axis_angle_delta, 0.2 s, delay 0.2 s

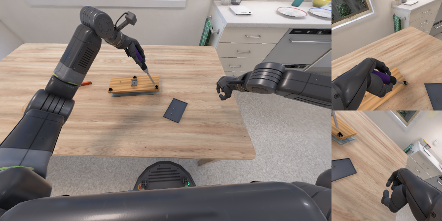R 441 -286 143, 0 0 -100, 100 0 0, 2, tips 18 34 107, 18 60 108, 7 43 74, -10 40 66, -21 39 60. L 606 84 224, -14 -33 -93, -98 16 9, 23, tips 16 -28 124, 24 -64 125, 6 -66 125, -10 -43 56, -22 -42 50. Base. Head -3 53. Camera 108 -6 558, 53 -3 -85, -6 -100 0

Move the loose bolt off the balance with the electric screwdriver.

right position: 0.0 0.0 0.0; rotation: 0.92 0.38 -0.10 0.1; gripper: 0.3; thumb: 0.0 0.0 0.0; index: -0.1 0.1 0.0; middle: 0.0 0.0 -0.1; ring: 0.0 0.0 0.0; little: 0.0 0.0 0.0
left position: 0.0 0.0 0.1; gripper: 0.8; thumb: 0.3 -2.1 -0.7; index: -0.3 1.1 -0.3; middle: 0.0 1.1 -0.5; ring: 0.0 0.0 0.0; little: 0.0 0.0 0.0
base: 0.0 0.0 0.0
